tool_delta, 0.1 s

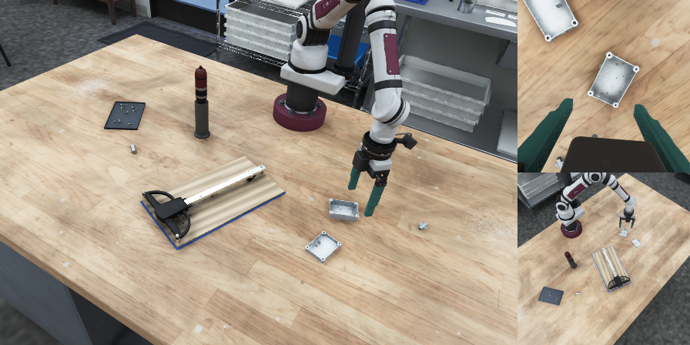R 292 631 656, 1 100 -1, -24 1 97, 80. Camera 1448, 5 66 75, 100 -8 0

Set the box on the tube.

R509503491499500455500
